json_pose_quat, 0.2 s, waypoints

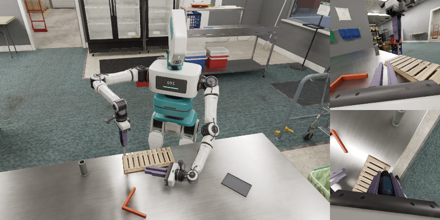R 476 -192 150, 0 0 -100, -64 -77 0, 30. L 571 -6 71, 0 -99 -12, -100 0 0, 13. Base. Camera 1360 302 1035, -80 -22 -55, -28 96 3
{"right": {"position": [0.476, -0.192, 0.150], "rotation": [0.002, -0.940, 0.342, -0.002], "gripper": 0.030}, "left": {"position": [0.571, -0.006, 0.071], "rotation": [0.467, 0.531, -0.530, 0.469], "gripper": 0.013}, "base": [0.000, 0.000, 0.000]}

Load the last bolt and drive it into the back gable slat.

{"right": {"position": [0.476, -0.192, 0.148], "rotation": [-0.001, -0.941, 0.340, -0.002], "gripper": 0.000}, "left": {"position": [0.571, -0.007, 0.070], "rotation": [0.467, 0.529, -0.533, 0.468]}}
